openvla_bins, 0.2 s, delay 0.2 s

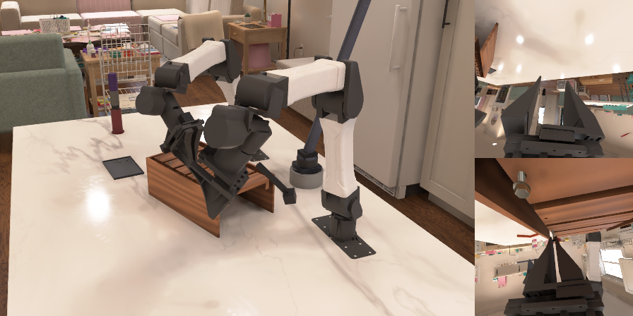R -115 26 1325, 51 82 -26, 73 -25 63, 6. L -37 98 1002, -56 66 49, -33 37 -87, 45. Camera 1443, 0 -92 -40

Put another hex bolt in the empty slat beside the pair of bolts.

128 128 128 128 128 128 5 128 128 128 128 128 128 154
